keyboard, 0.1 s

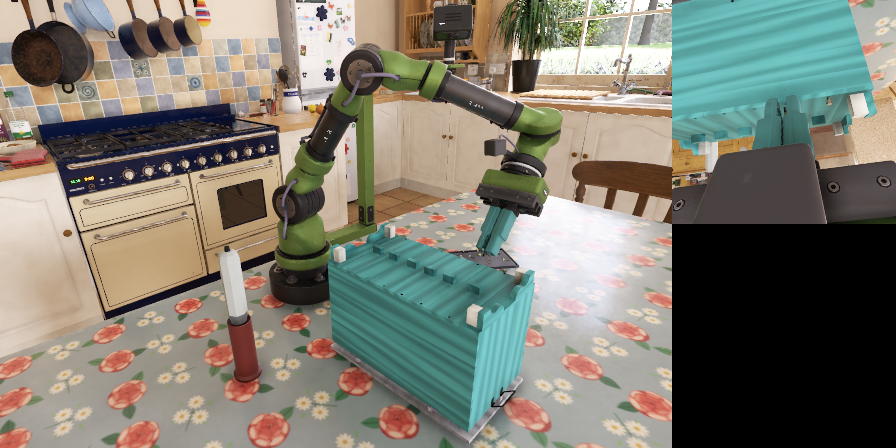R 234 295 585, -47 77 -43, 68 0 -73, 6. Camera 500, -2 39 92, 100 5 0

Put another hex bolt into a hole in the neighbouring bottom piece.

> a2 s1 x6
